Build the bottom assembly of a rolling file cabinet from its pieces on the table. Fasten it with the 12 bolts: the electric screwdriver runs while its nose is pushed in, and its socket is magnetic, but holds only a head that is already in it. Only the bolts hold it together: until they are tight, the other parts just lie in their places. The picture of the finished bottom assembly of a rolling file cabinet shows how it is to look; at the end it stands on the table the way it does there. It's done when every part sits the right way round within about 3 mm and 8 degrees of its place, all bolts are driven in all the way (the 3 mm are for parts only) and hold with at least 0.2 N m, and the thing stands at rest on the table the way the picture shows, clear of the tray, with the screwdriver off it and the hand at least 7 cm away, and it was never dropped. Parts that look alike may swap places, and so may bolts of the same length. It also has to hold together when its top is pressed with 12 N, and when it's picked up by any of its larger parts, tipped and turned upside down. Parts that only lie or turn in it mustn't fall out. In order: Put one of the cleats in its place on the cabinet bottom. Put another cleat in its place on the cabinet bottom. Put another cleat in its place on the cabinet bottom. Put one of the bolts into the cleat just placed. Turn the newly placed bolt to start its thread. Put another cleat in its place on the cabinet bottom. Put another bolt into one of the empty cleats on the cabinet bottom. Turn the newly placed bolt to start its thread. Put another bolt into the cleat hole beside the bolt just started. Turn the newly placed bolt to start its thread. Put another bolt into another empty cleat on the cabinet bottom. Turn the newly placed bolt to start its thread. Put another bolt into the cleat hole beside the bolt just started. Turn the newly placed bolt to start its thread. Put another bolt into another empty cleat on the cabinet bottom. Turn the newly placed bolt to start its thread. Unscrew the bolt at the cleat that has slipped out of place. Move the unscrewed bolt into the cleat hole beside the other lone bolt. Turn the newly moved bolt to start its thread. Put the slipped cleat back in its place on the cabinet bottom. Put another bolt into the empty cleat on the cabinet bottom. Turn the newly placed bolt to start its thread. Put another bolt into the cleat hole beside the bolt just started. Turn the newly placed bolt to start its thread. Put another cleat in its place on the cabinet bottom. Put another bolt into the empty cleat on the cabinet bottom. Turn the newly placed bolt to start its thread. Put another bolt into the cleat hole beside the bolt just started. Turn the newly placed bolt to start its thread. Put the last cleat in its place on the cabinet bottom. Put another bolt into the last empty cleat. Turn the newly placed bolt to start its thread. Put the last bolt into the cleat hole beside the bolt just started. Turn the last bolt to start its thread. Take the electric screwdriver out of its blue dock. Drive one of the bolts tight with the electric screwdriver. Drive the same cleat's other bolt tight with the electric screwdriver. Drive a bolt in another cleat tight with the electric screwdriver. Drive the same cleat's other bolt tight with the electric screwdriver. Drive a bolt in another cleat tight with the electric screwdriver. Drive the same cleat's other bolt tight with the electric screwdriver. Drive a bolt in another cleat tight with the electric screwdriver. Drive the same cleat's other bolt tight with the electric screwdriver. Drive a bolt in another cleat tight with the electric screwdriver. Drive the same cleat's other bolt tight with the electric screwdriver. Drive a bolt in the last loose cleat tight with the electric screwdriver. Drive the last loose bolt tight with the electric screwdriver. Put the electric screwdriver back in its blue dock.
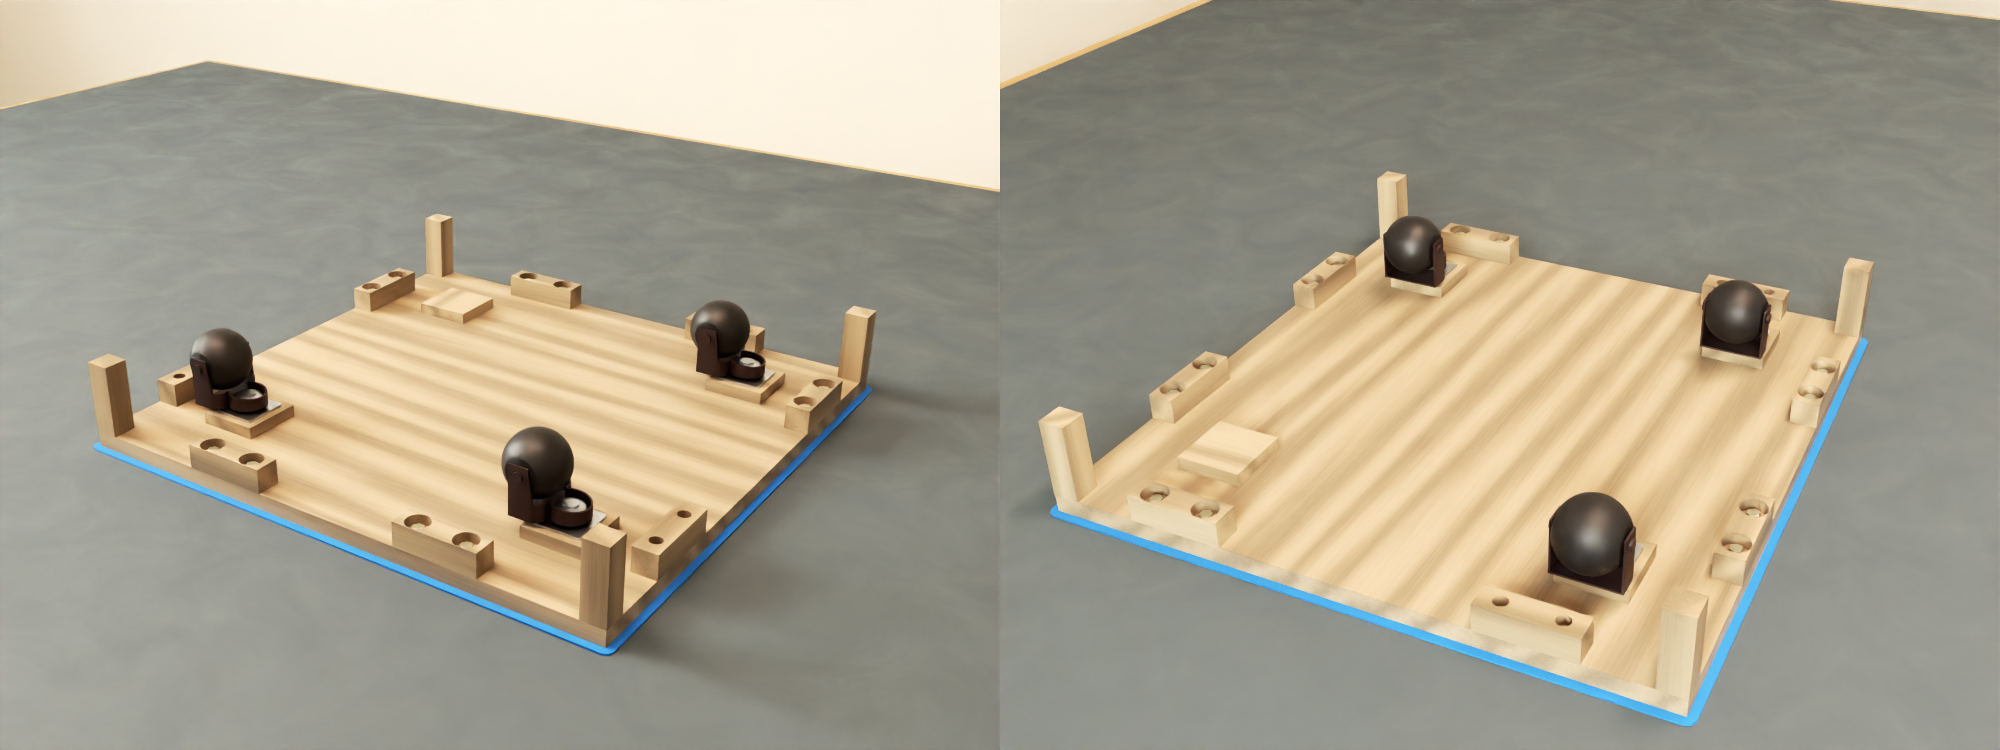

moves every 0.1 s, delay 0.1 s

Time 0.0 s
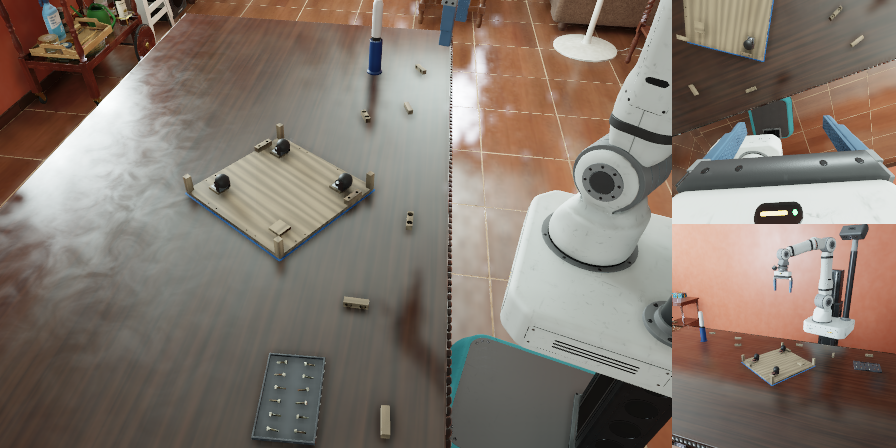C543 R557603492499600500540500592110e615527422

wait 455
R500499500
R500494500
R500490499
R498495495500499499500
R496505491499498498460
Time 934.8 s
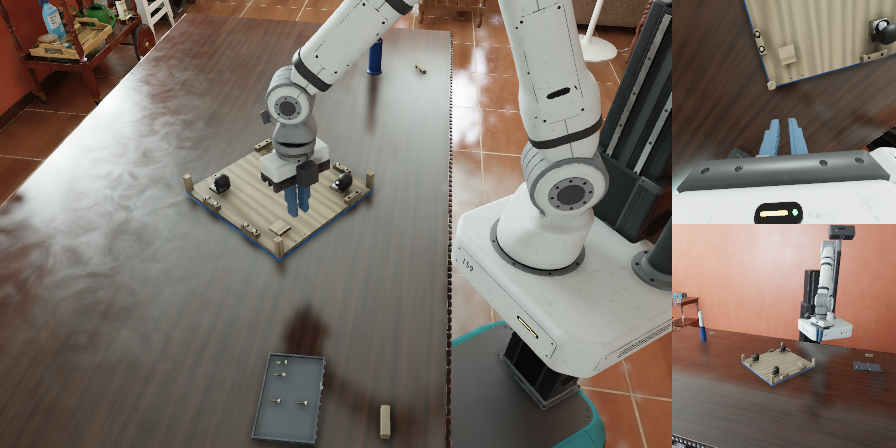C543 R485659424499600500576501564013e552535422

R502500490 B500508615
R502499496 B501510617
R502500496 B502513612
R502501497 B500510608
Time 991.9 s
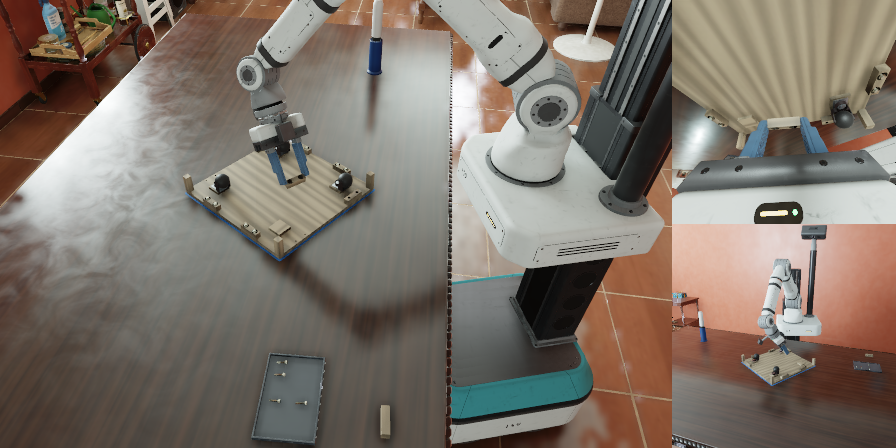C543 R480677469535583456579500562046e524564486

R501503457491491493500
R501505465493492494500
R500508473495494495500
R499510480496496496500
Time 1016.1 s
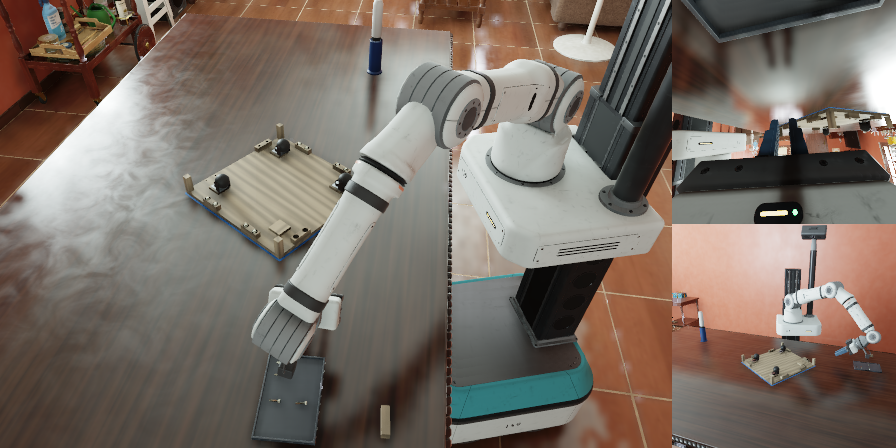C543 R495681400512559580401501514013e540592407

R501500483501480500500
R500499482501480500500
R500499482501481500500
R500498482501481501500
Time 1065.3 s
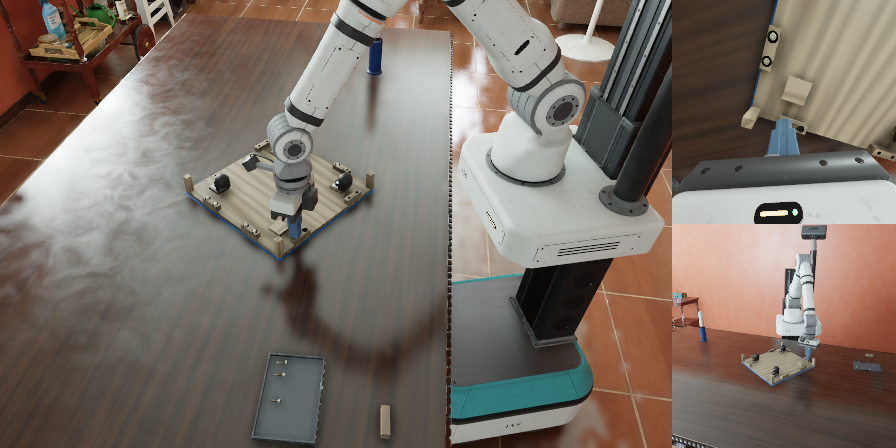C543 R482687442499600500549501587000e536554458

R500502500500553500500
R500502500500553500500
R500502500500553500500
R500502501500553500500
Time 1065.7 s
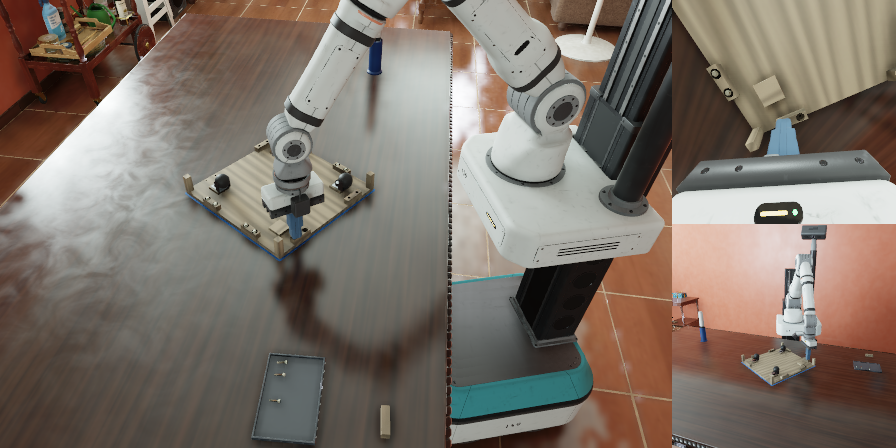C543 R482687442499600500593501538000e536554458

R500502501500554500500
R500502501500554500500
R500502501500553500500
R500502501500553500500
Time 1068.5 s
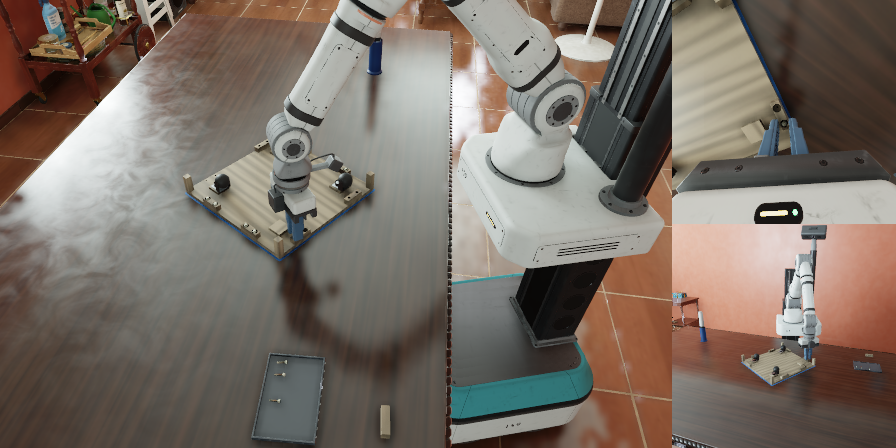C543 R481687442500600500548500412014e536554458

R500501500
R499503500
R499503500
hold
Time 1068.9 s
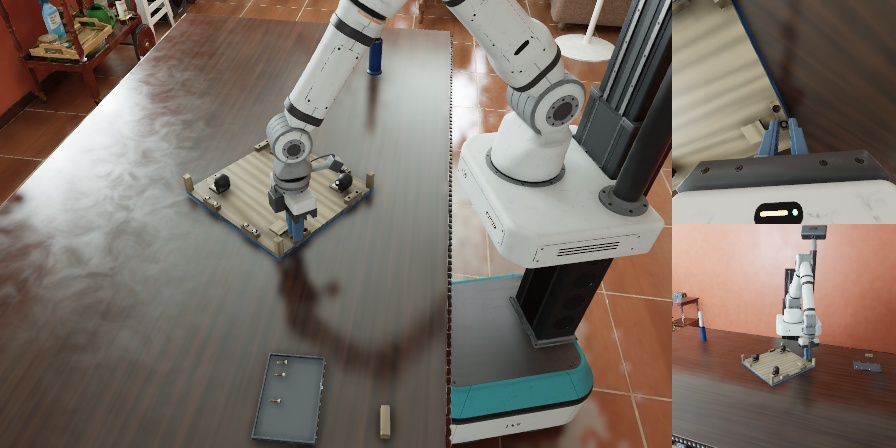C543 R481688442500600500548500412014e535555458

hold
R500500500500500500495
hold
R501500500500500500495
R501500500500500500497
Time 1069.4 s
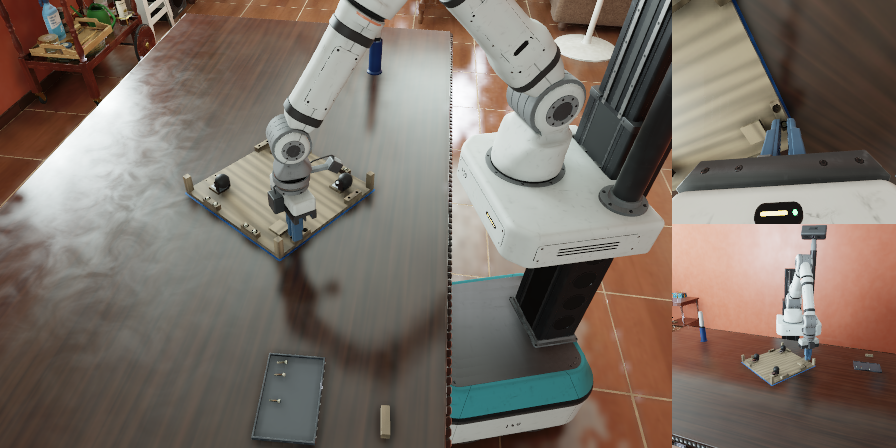C543 R481688442500600500548500412007e535555458

hold
hold
hold
R500500500500500500497
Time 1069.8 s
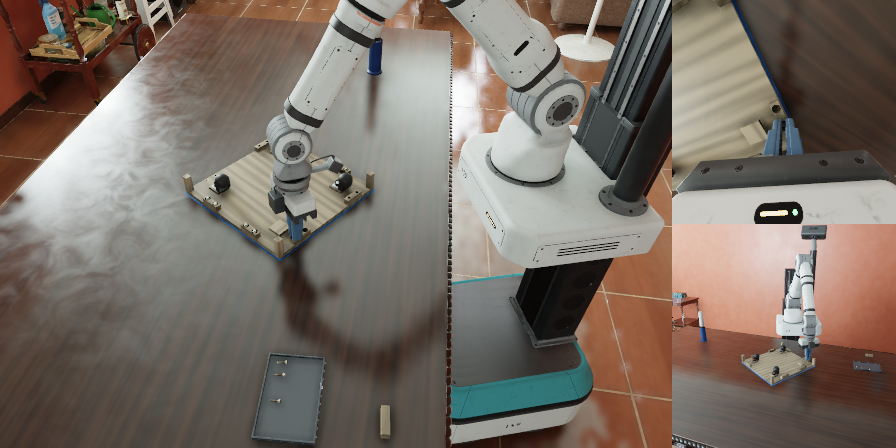C543 R481688442500600500548500412005e535555458

R500500500500500500504
hold
hold
hold
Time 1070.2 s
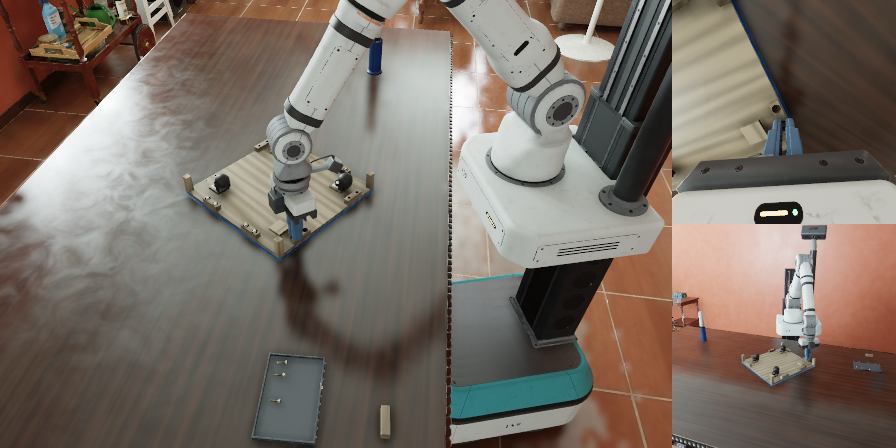C543 R481688442500600500548500412005e535555458

hold
hold
hold
hold
hold
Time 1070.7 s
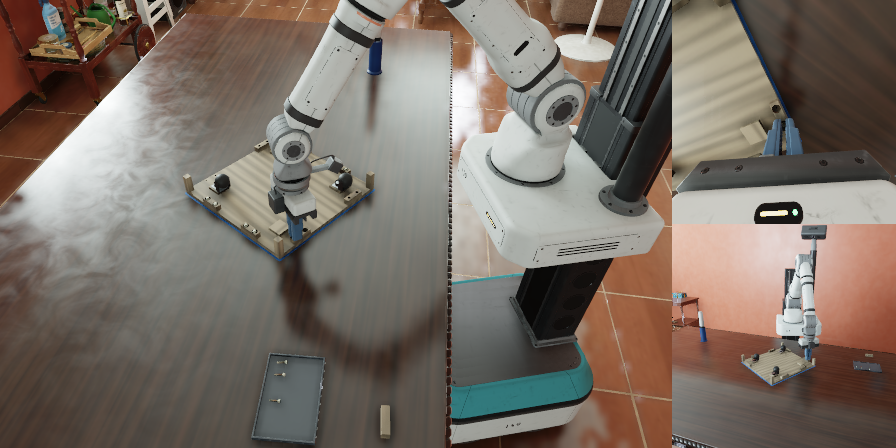C543 R481688442500600500548500412005e535555458

hold
hold
hold
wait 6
R500499500
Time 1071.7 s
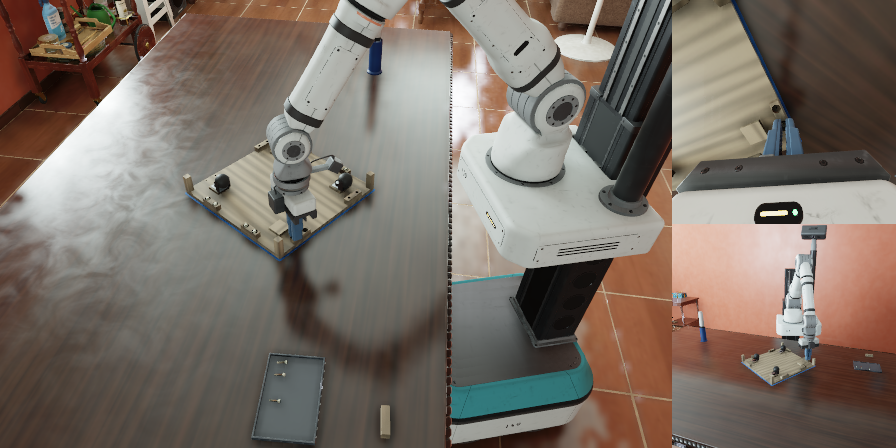C543 R481688442500600500548500412005e535555458

R500498500
hold
R500500500
hold
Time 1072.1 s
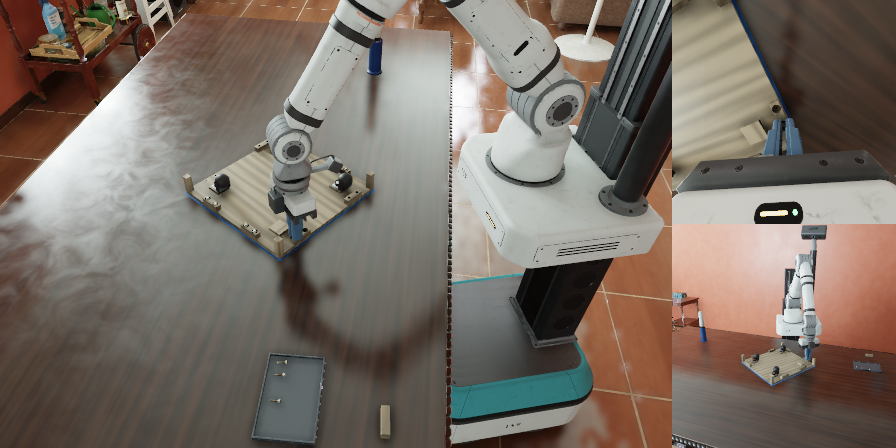C543 R481688442500600500548500412005e535555458

hold
hold
hold
hold
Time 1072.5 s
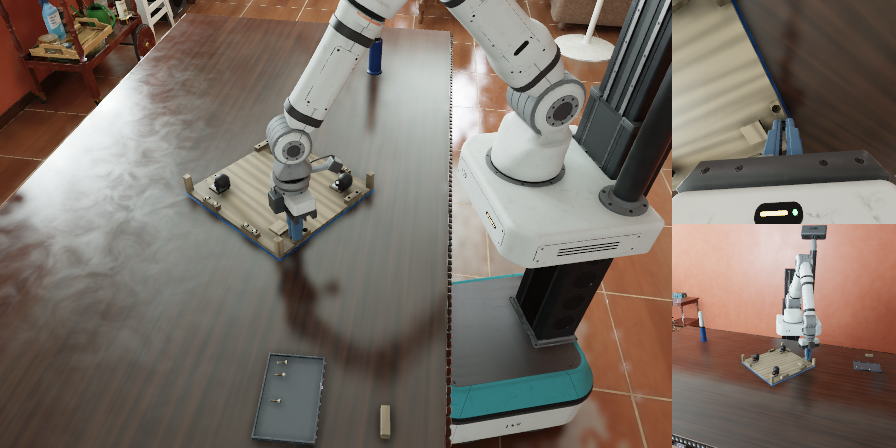C543 R481688442500600500548500412005e535555458

hold
hold
hold
hold
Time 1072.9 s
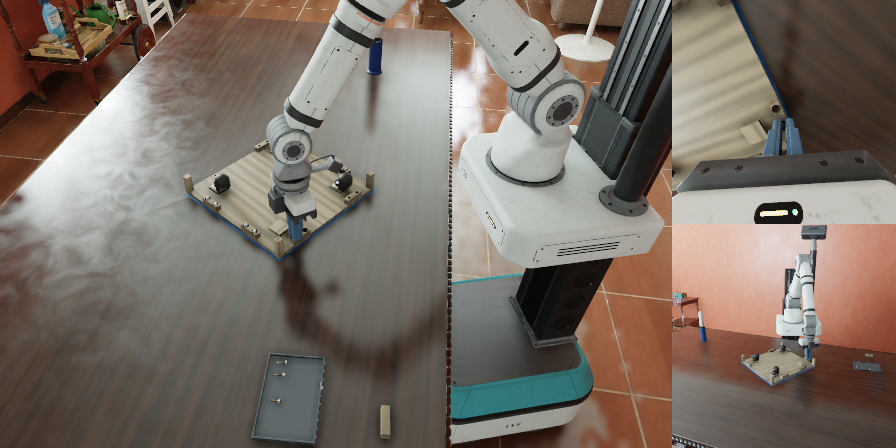C543 R481688442500600500548500412005e535555458

hold
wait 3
R500500500500500500514
R500500500500500500508
hold
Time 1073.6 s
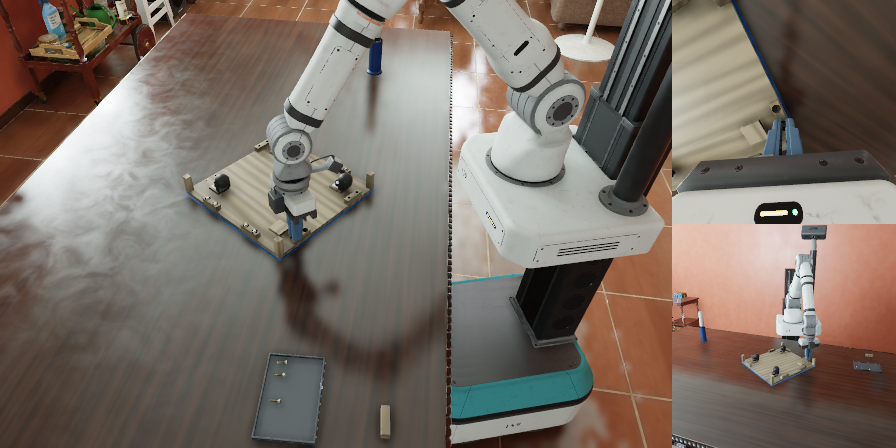C543 R481688442500600500548500412008e535555458

hold
R501499500
R501498500
R500496500
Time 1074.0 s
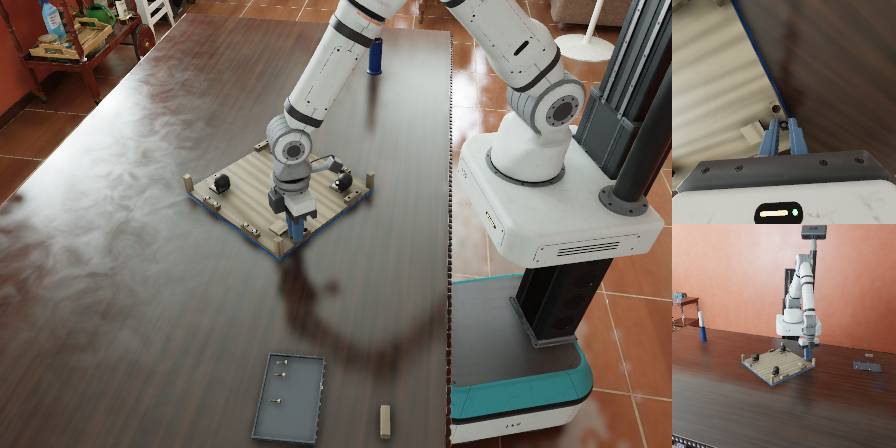C543 R481688442500600500548500412013e536555458

R500495501
R500495501
R500495500
R500495500500492500500
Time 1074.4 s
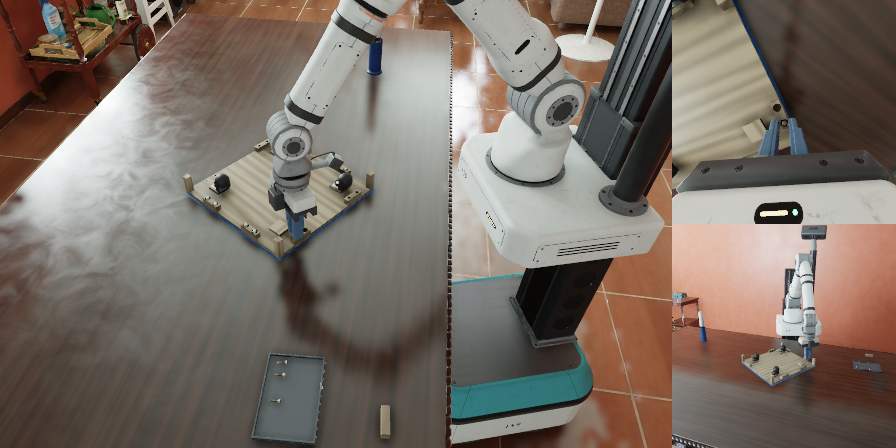C543 R481686442500600500548500412013e537553458

R500497500500472500500
R500499500500455500500
R500500500500448500500
R500500500500447500500
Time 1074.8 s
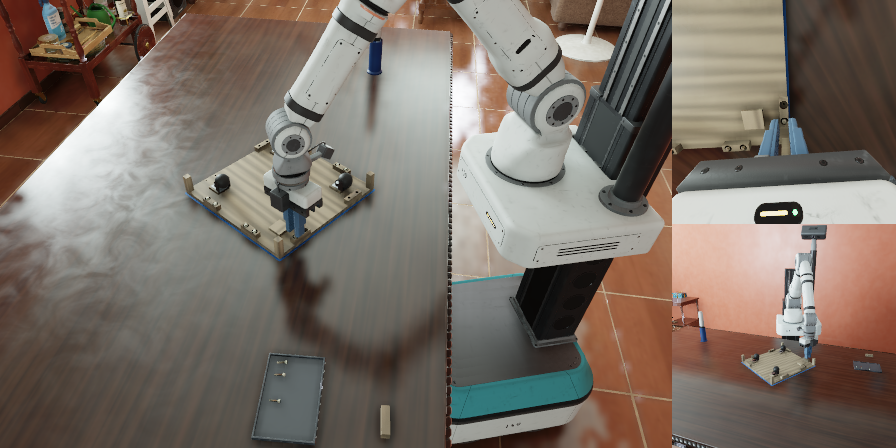C543 R481685442500600500588500452013e537553459

R501500500500447500500
R500500500500448500500
R500499500500448500500
R500499500500447500500
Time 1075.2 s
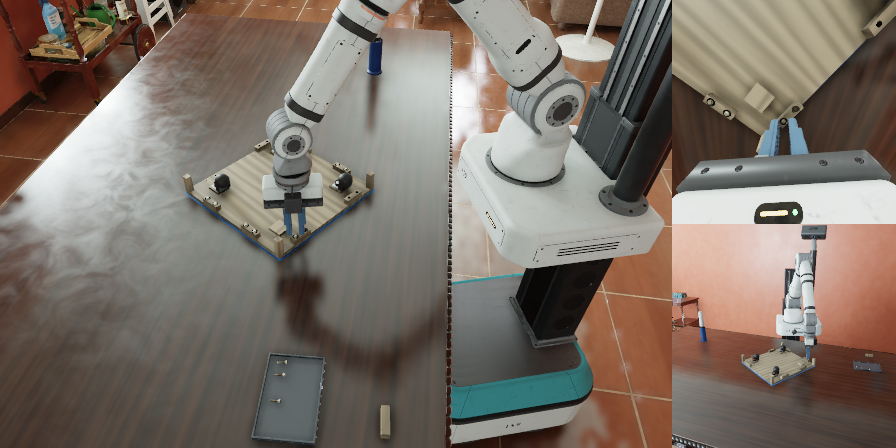C543 R481685442499600500596501527013e537553458

R500500500500447500500
R500500500500448500500
R500500500500448500500
R500500500500447500500
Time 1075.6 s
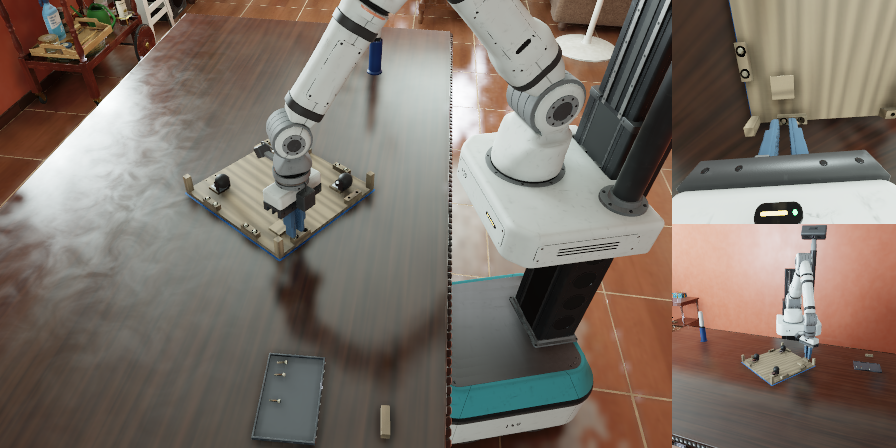C543 R482685442499600500558501582013e537553458

R500500500500447500500
R500500500500448500500
R501500500500448500500
R501500500500447500500
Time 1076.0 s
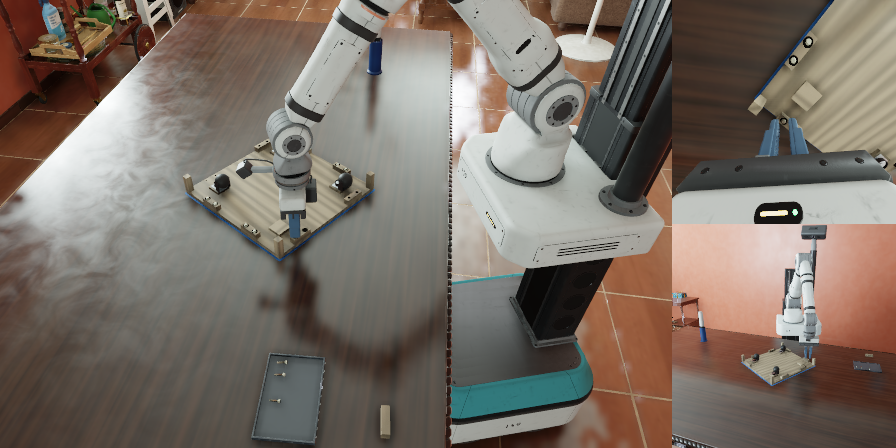C543 R482685442499600499474501597013e537553458

R500499500500447500500
R500499500500448500500
R500499500500448500500
R500500500500447500500
